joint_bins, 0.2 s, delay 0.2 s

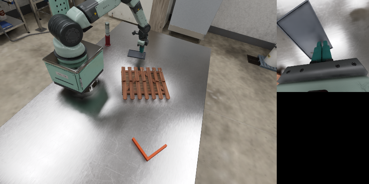R joints -68 65 -3 81 13 27 58, 228 513 33, 0 14 -99, 5 99 14, 6. Camera 527 -560 773, -16 64 -75, 92 37 12

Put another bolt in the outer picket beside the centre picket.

146 124 144 132 123 141 99 0
